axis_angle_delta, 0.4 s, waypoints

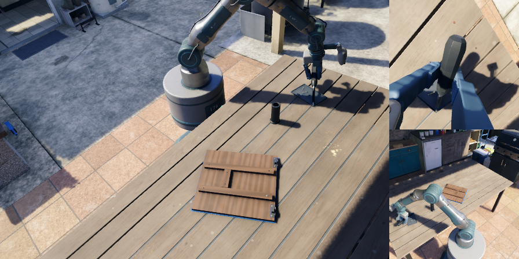R 541 370 820, 11 16 -98, 88 45 17, 29. Base. Camera 1053 -800 1770, -57 40 -72, 69 71 -15

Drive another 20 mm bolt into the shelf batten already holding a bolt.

position: 0.1 -0.3 0.5; rotation: 0.47 -0.80 -0.37 16.5; gripper: 0.0
